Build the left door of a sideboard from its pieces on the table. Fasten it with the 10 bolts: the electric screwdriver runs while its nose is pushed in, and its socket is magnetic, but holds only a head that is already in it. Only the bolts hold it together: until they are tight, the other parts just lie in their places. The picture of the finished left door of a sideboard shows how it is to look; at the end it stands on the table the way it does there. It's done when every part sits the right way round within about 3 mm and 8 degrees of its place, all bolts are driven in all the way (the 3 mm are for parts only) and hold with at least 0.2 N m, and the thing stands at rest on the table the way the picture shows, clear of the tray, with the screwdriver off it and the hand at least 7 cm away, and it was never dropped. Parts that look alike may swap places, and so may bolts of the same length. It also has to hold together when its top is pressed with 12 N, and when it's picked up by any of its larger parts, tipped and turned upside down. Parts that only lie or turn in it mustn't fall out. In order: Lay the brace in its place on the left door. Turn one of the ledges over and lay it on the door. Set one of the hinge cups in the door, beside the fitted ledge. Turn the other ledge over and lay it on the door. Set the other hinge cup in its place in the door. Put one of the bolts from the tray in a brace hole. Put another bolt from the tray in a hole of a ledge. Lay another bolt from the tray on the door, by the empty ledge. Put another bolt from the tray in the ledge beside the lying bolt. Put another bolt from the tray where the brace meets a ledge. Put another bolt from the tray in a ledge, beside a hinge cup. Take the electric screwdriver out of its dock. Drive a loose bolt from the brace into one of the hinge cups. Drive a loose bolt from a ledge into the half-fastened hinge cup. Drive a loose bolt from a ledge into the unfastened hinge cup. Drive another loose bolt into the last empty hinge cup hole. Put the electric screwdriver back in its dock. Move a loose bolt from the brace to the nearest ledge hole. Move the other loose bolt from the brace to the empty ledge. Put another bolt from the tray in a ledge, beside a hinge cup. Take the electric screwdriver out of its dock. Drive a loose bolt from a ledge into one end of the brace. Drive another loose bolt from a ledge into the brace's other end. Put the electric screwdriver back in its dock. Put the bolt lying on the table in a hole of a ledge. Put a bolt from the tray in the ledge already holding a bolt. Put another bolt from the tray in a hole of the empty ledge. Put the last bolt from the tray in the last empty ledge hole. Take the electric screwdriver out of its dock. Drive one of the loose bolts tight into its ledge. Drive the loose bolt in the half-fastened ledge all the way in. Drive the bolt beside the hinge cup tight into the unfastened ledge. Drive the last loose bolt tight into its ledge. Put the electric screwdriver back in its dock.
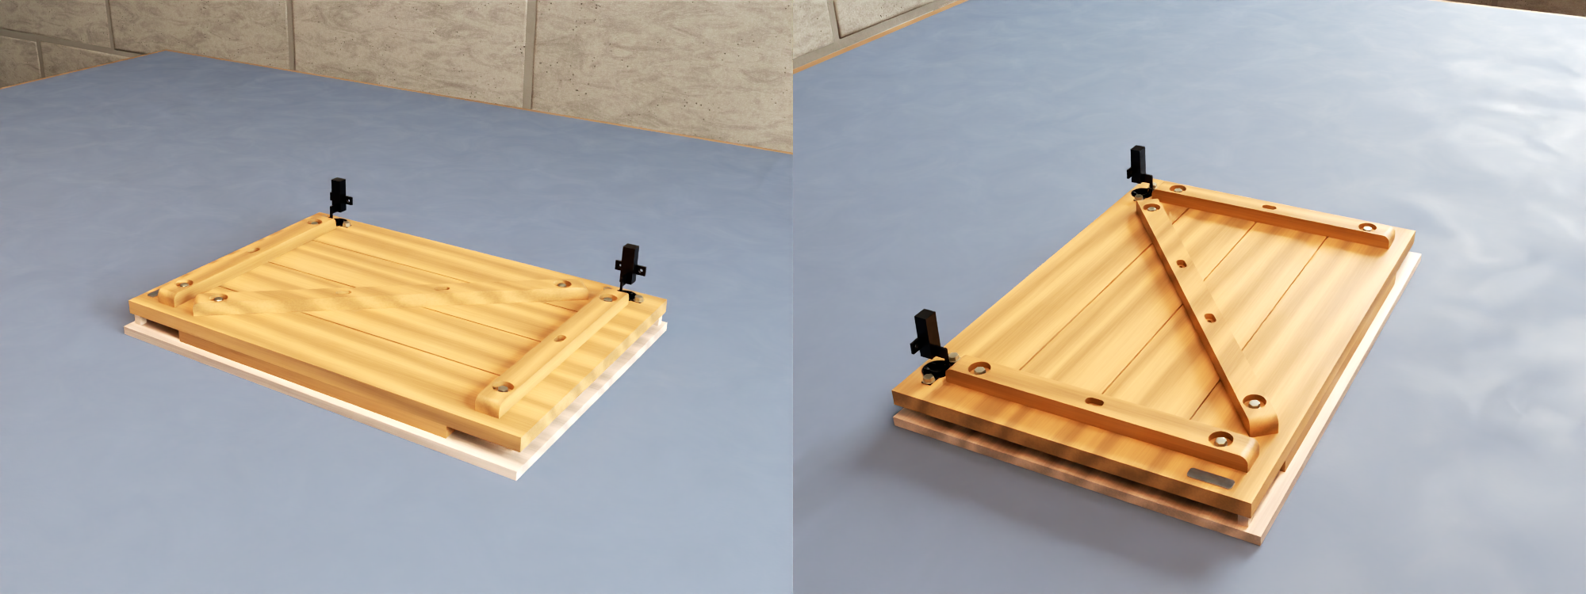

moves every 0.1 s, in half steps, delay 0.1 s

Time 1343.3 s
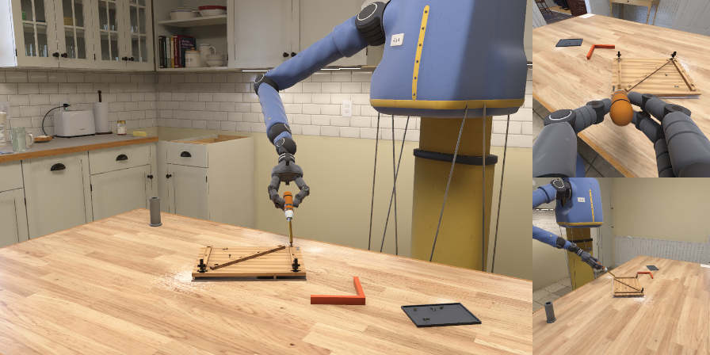C511 R519592638499559419400504504018t500475675i515518677m485513676e504497807

R503500497
R503500497
R503500497
R501500498
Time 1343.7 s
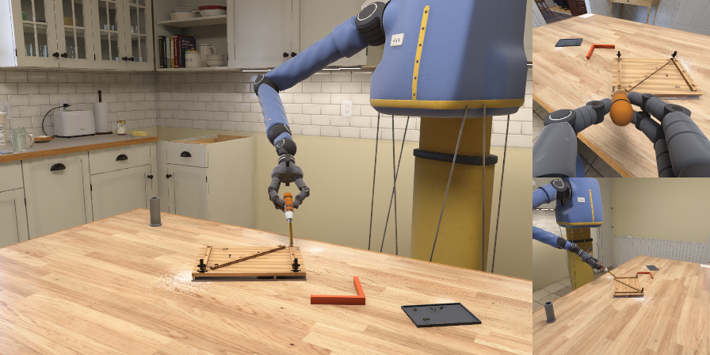C511 R519593637499559419400504504018t500475675i515518677m485513676e504497806

R503500500
R504500498
R503500497
R503498497
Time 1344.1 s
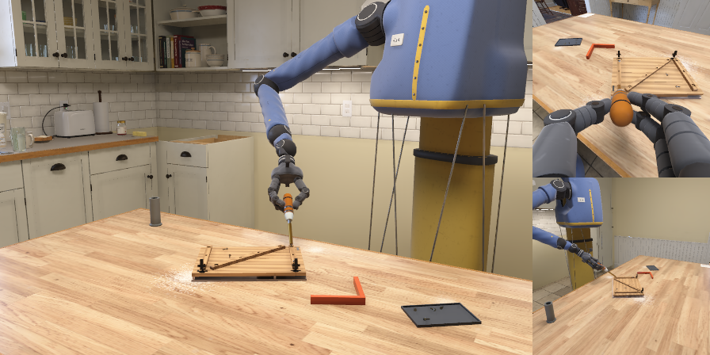C511 R519594637499559419400504504018t500475675i515518677m485513676e504498805

R503496500
hold
hold
hold
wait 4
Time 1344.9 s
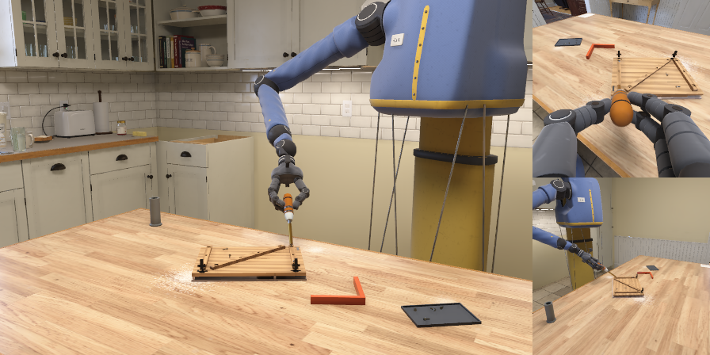C511 R519594637499559419400504504018t500475675i515518677m485513676e504498806

hold
hold
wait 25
R502492504
R501488511
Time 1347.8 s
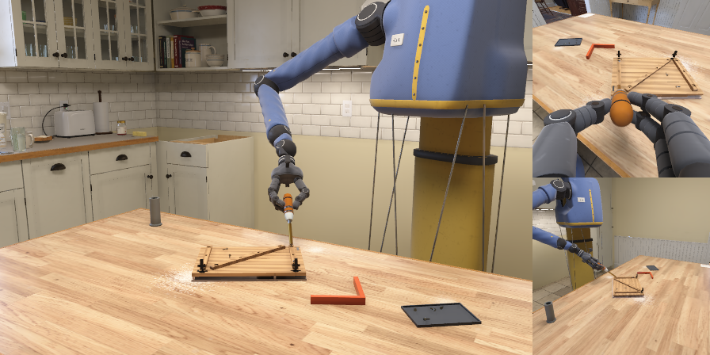C511 R519594637499559419400504504018t500475675i515518677m485513676e504498806

R504482524502500501500
R506476534502502501500
R507474535502502501500
R506476531502500501500i500477489
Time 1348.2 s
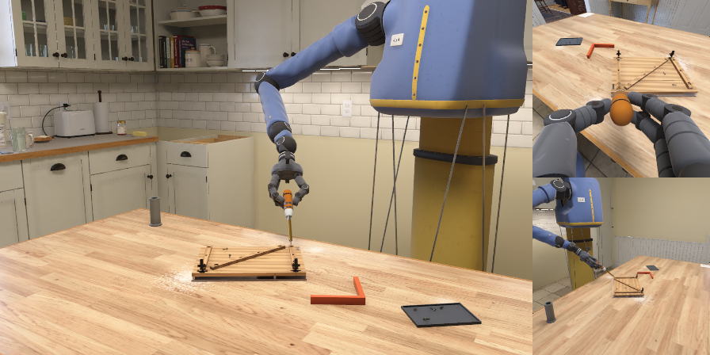C511 R519591641498560420400503505018t500475675i515518677m485513676e505494810

R503484518502500501500
hold
hold
hold
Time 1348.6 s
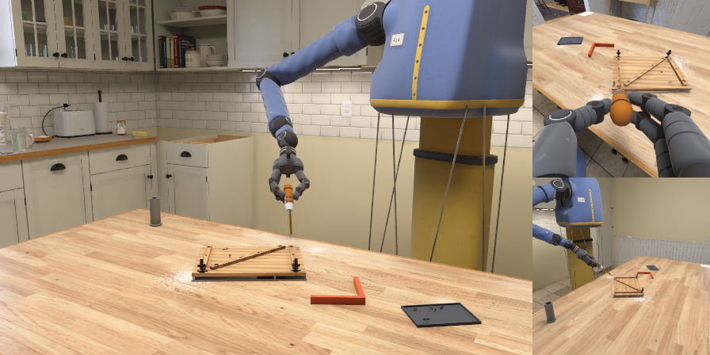C511 R520588647497561421400503506018t500475675i515518677m485513676e506491814

R503496500
hold
hold
hold
hold
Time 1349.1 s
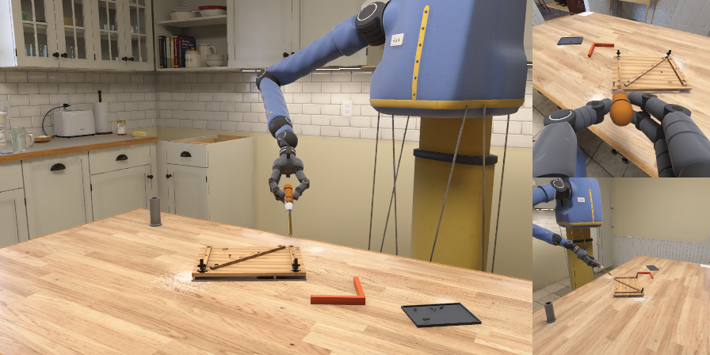C511 R520588646497561421400503505018t500475675i515518677m485513676e506491814

hold
hold
hold
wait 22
Rm500493497
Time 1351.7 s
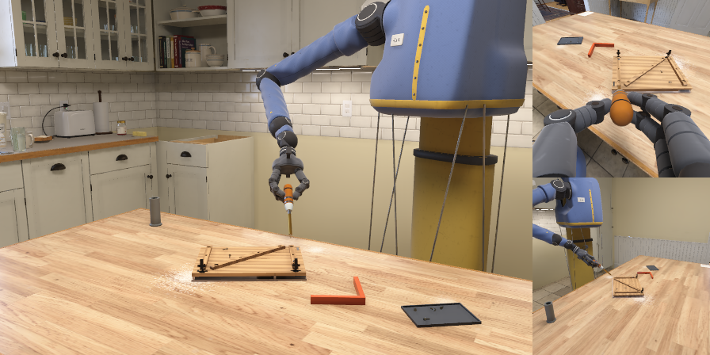C511 R520588646497561421400503505018t500475675i515518677m485513676e506491814

hold
hold
Rm500493498
hold
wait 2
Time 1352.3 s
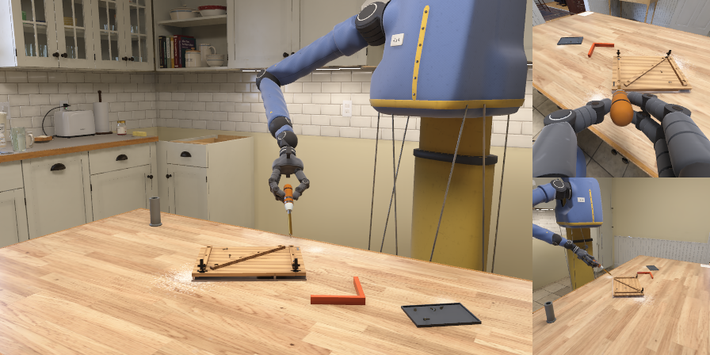C511 R520588646497561421400503505018t500475675i515518677m485513676e506491814

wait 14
Rm500492497
R504492493502498501500
R503484481506496505500
R504476461512492510500
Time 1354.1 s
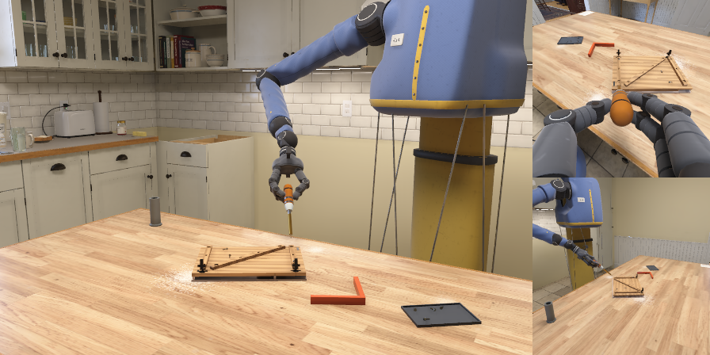C511 R520588646497561421400503505018t500475675i515518677m485513676e505491813

R507470438520488514500
R508464418526484516500e436502395
R506462409527480517500
R502460403530478517500
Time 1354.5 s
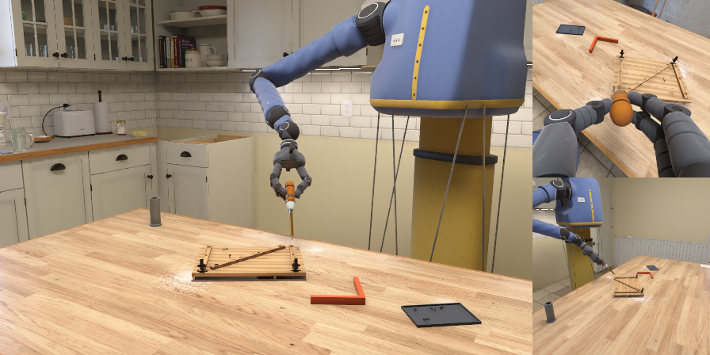C511 R520583634498571429400493496018t500475675i515518677m485513676e496493798

R504460404530478517500e426476326
R506460409528478516500
R509462414530478514500
R509466417528480513500
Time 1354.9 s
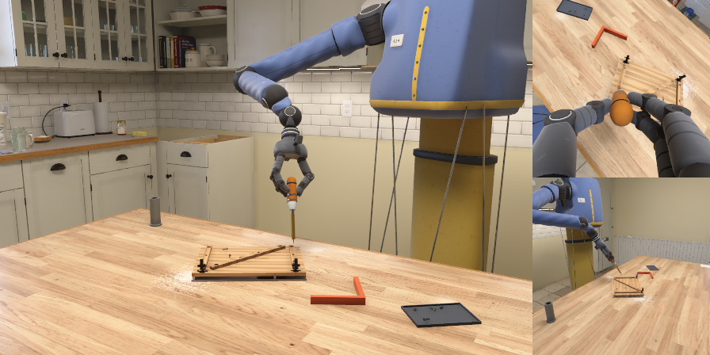C511 R521576614499583445404483477018t500475675i515518677m485513676e482489763

R509474411527480512500e476452322
R509478408528478510500
R507478407529476509500
R506478409529476509500
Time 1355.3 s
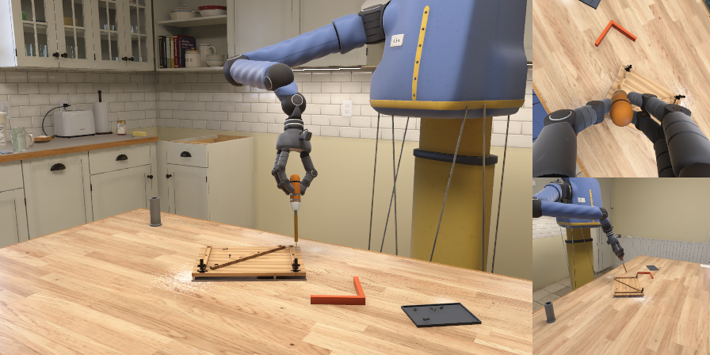C511 R522571595499592462411482458018t500475675i515518676m485513676e476480725

R504478407529474509500
R506478409530472507500e537442333
R504484420529474506500e540434349
R502488434523478504500e541428373
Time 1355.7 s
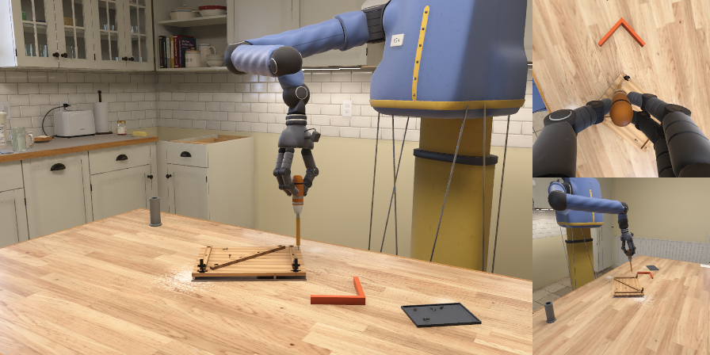C511 R522567576500598482422489438018t500475675i515518676m485513676e481469689

R503492453513486503500e533436410
R501490464506494502500e521442440
R504504477
R503508484e511498478
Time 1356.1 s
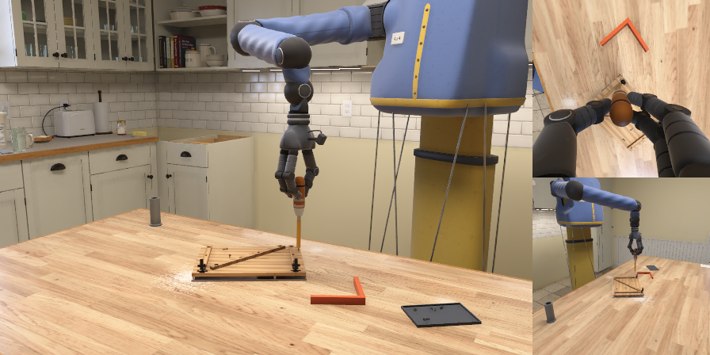C511 R522566565500600494430496429018t500475675i515518676m485513676e488455668

R503506490
hold
R504498498
hold
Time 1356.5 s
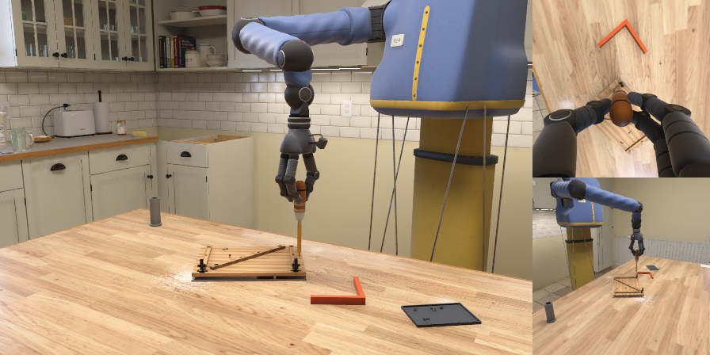C511 R522568562500600494430496429018t500475675i515518676m485513676e489455665

hold
hold
hold
hold
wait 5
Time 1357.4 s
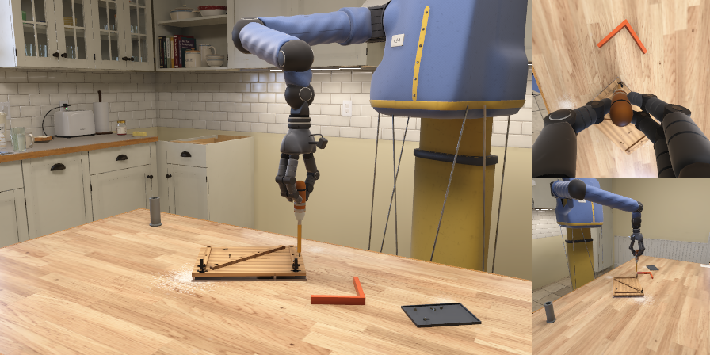C511 R522568562500600494430496429018t500475675i515518676m485513676e489455665

hold
hold
hold
hold
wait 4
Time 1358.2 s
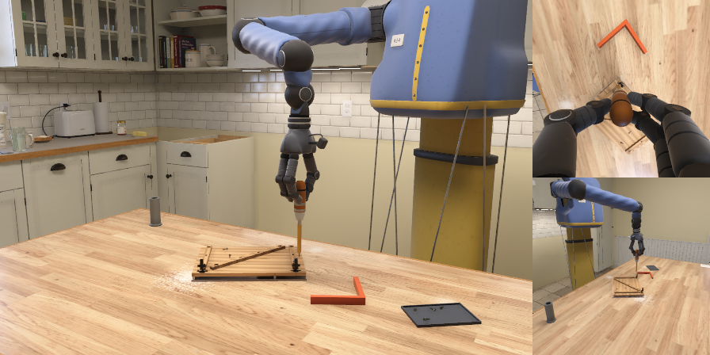C511 R522568562500600494430496429018t500475675i515518676m485513676e489455665

hold
hold
hold
hold
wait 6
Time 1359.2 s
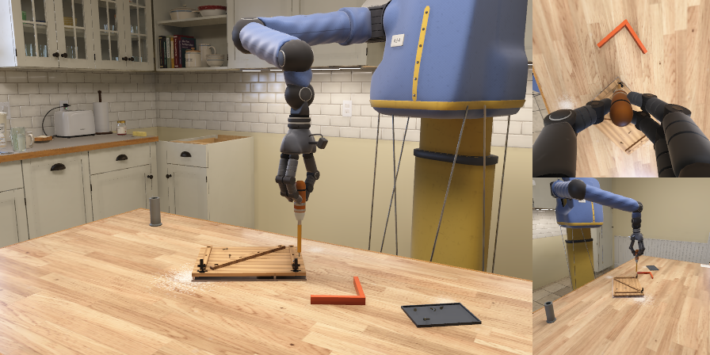C511 R522568562500600494430496429018t500475675i515518676m485513676e489455665

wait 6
R503504500
R504516498501500498500
R504524498
R504524498
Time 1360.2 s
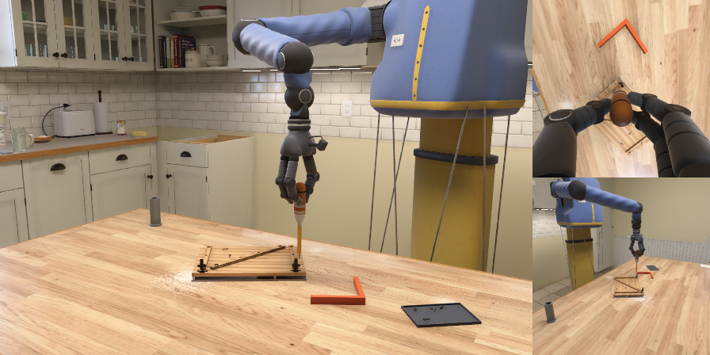C511 R522570562500600495430496429018t500475675i515518676m485513676e490456665

R506524499
R504524498
R501516498
R503504500
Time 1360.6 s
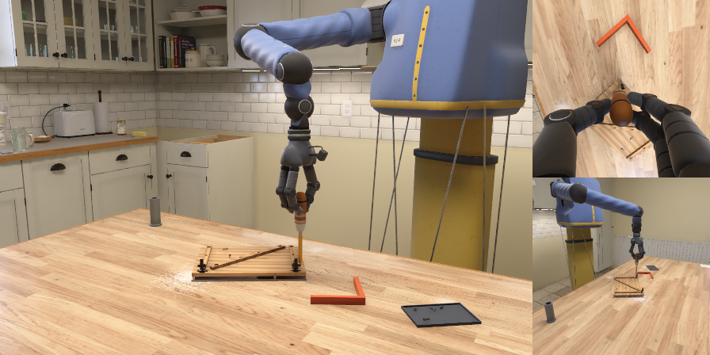C511 R523576562501600495430497429018t500475675i515518676m485513676e491460664

hold
hold
hold
hold
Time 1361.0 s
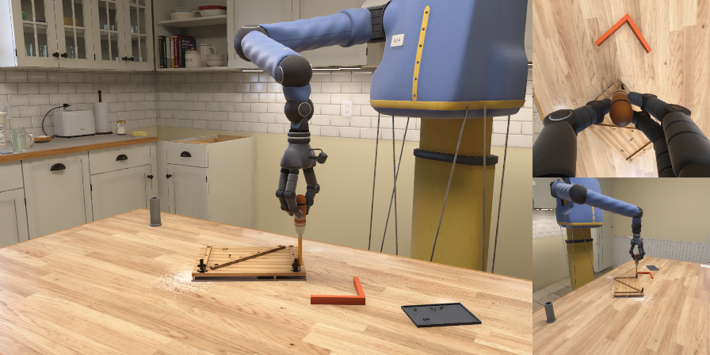C511 R523578562500600495430497429018t500475675i515518676m485513676e491461664

hold
hold
Ri500478490
hold
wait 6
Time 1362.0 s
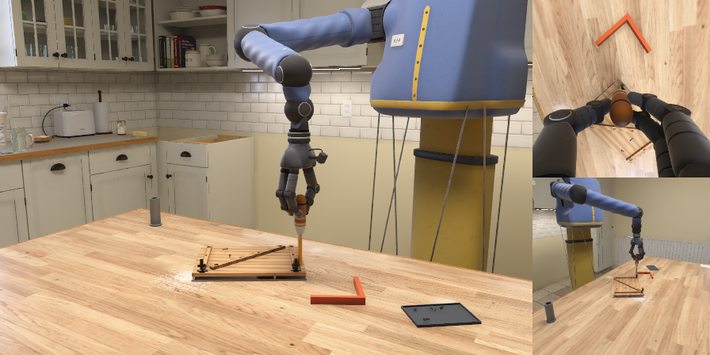C511 R523578562500600495430497429018t500475675i515518676m485513676e491461664

hold
hold
hold
hold
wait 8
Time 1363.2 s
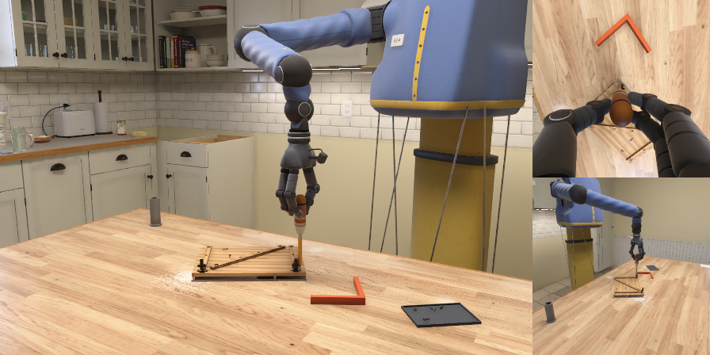C511 R523578562500600495430497429018t500475675i515518676m485513676e491461664

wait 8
R502498501
hold
R502500501
R503502500
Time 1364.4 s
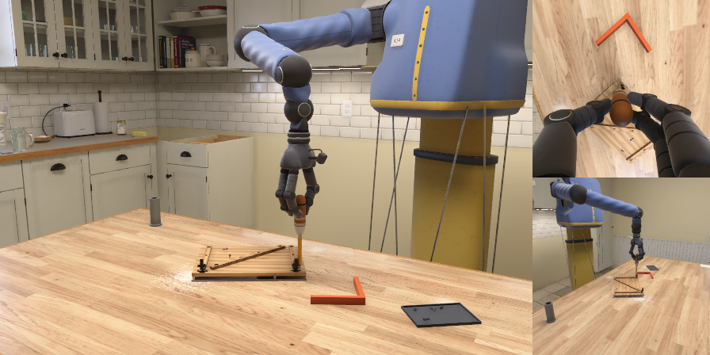C511 R522578562500600495430497429018t500475675i515518676m485513676e491461664

R504502501
R504502501
R504502501
R503502500
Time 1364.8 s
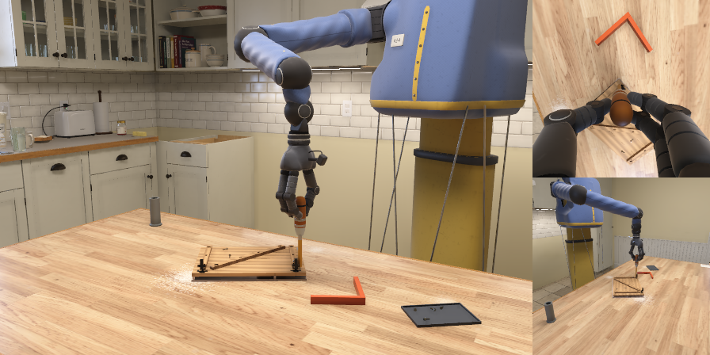C511 R522579562500600495430497429018t500475675i515518676m485513676e491462664

R501502498
R501502498
R504504498
R503496500
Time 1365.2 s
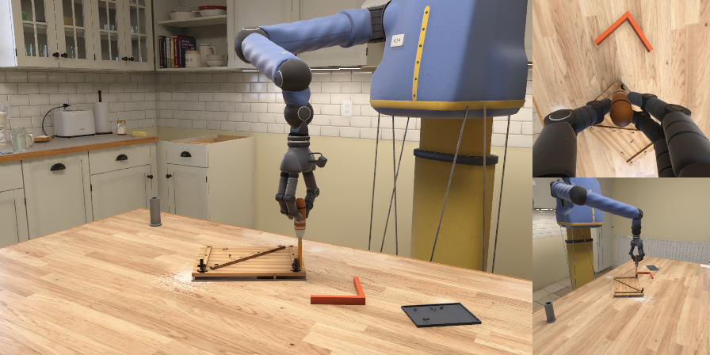C511 R522580562501600495430497429018t500475675i515518676m485513676e491462664

Rt500519493m500492497
hold
hold
hold
hold
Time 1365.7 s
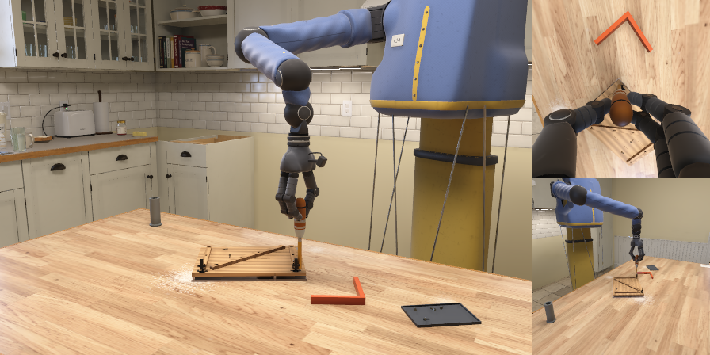C511 R522580562501600495430497429018t500475675i515518676m485513676e491462664

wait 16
Rt500520492
hold
hold
hold
hold
hold
hold
hold
hold
hold
hold
hold
hold
hold
R504496501
R504494501
hold
R504498501
R504502501
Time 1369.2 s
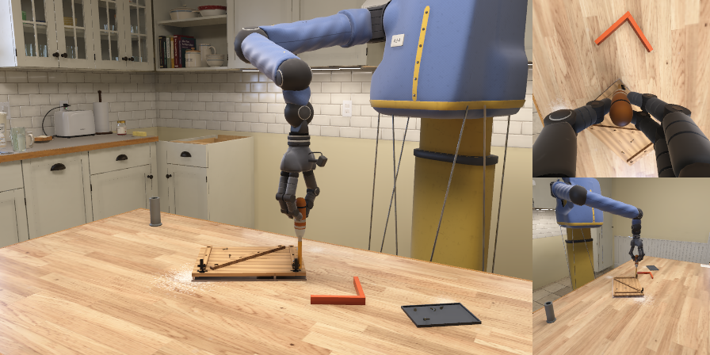C511 R523580562500600495430497429018t500475675i515518676m485513676e491462664

R503502500
R503496500
hold
hold
hold
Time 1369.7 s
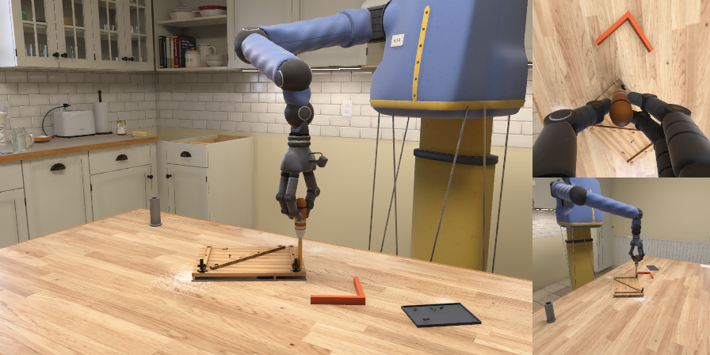C511 R523580562500600495430497429018t500475675i515518676m485513676e491463664

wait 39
Ri500479491
hold
hold
hold
hold
hold
hold
hold
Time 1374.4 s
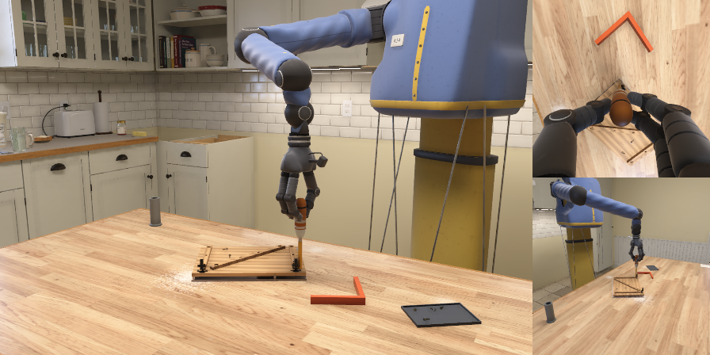C511 R523580562500600495430497429018t500475675i515518676m485513676e491463664

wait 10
R503498500
R503500500
hold
R502502501
R503504500
R503504500
R503504500
hold
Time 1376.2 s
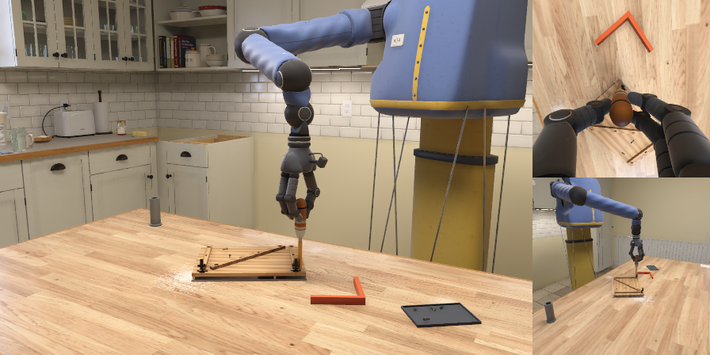C511 R523581562501600495430497429018t500475675i515518676m485513676e491463664

hold
R503504500
hold
R504504501
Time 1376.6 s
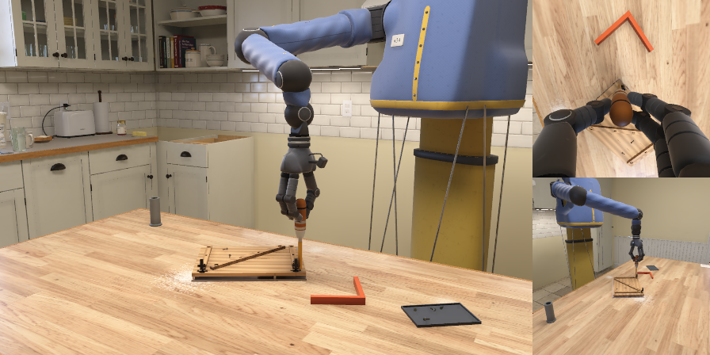C511 R523581562501600495430497429018t500475675i515518676m485513676e491463664

hold
R504504501
hold
R503504500
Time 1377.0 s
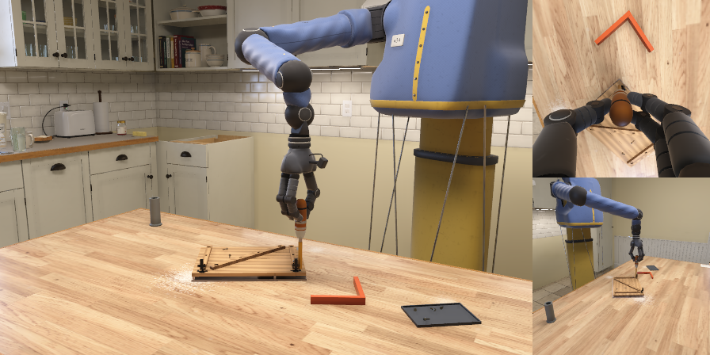C511 R523581562500600495430497429017t500475675i515518676m485513676e491463664

hold
hold
R502504501
hold
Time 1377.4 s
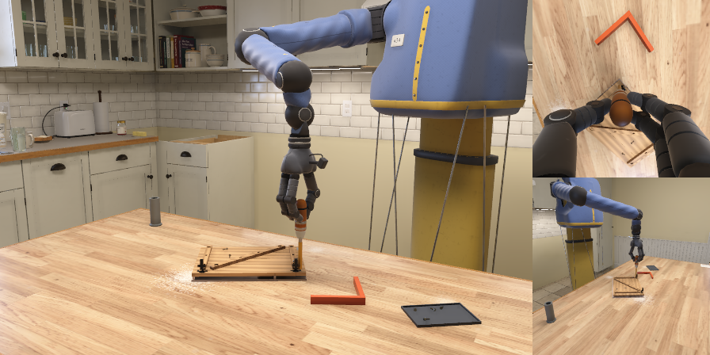C511 R523581562500600495430497429017t500475675i515518676m485513676e491464664

hold
hold
hold
hold
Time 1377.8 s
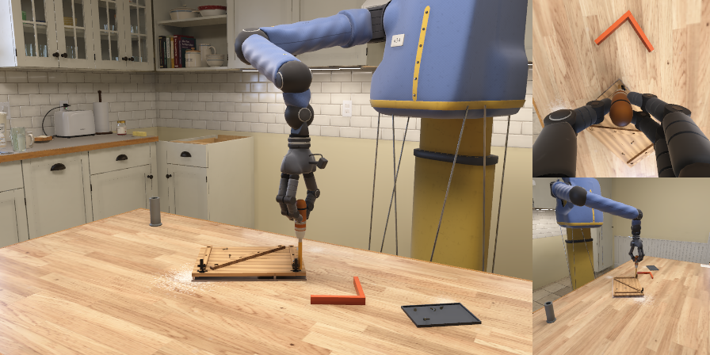C511 R523581562500600495430497429017t500475675i515518676m485513676e491464664

hold
hold
hold
R504504501
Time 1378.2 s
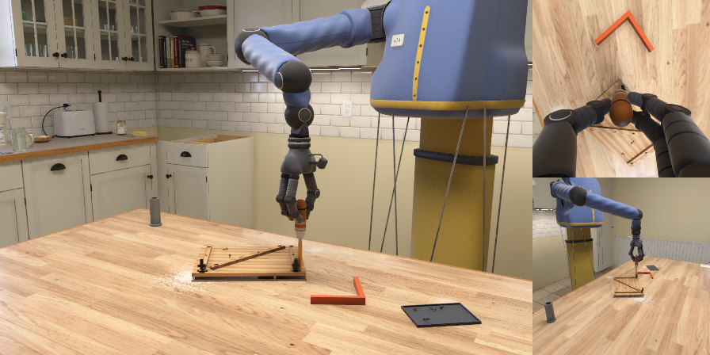C511 R523581562500600495430497429018t500475675i515518676m485513676e491464664

R503504500
hold
R500504500
hold
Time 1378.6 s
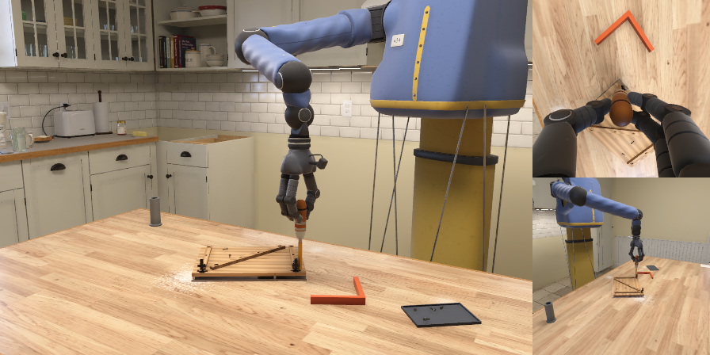C511 R523581562500600495430497429017t500475675i515518676m485513676e491464664

R503504500
hold
hold
hold
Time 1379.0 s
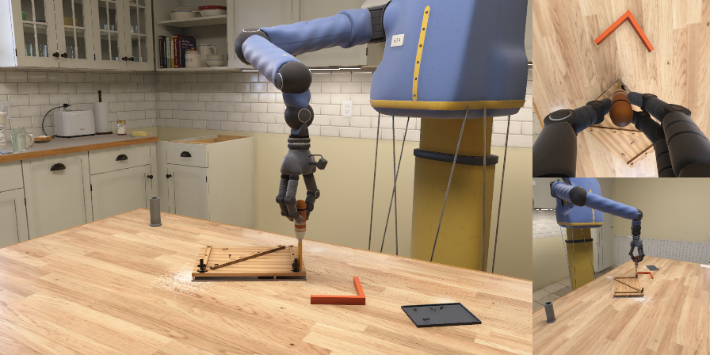C511 R523582562501600495430497429017t500475675i515518676m485513676e491464664

hold
hold
hold
hold
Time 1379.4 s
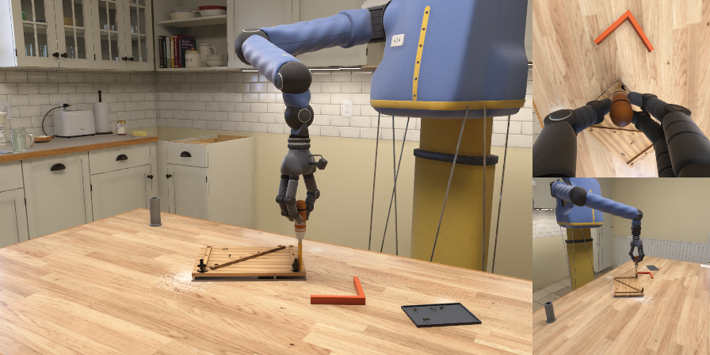C511 R523582562501600495430497429017t500475675i515518676m485513676e491464664

hold
hold
hold
R504504501
